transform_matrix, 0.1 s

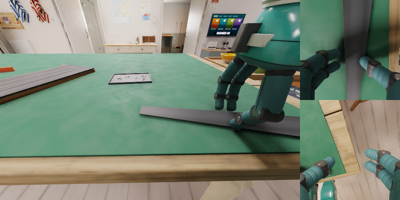R 396 -401 162, 0 0 -100, -23 -97 0, 49, tips 0 -33 146, 12 32 147, -12 32 147. L 325 -156 20, 4 -1 -100, -97 22 -4, 31, tips 0 25 146, 12 -24 147, -12 -24 147. Base. Camera 181 -1 140, 84 -1 -54, -1 -100 0
right matrix: 0.973 -0.232 0.002 0.396 -0.232 -0.973 -0.002 -0.401 0.003 0.001 -1.000 0.162; gripper: 0.049; thumb: 0.000 -0.033 0.146; index: 0.012 0.032 0.147; middle: -0.012 0.032 0.147
left matrix: -0.219 -0.975 0.042 0.325 -0.976 0.219 -0.009 -0.156 -0.001 -0.043 -0.999 0.020; gripper: 0.031; thumb: 0.000 0.025 0.146; index: 0.012 -0.024 0.147; middle: -0.012 -0.024 0.147
base: 0.000 0.000 0.000

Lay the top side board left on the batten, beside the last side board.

right matrix: 0.973 -0.232 0.002 0.396 -0.232 -0.973 -0.001 -0.401 0.003 0.001 -1.000 0.162; index: 0.012 0.033 0.147; middle: -0.012 0.033 0.147
left matrix: -0.219 -0.975 0.044 0.322 -0.976 0.218 -0.009 -0.155 -0.001 -0.044 -0.999 0.017; gripper: 0.032; thumb: 0.000 0.025 0.145
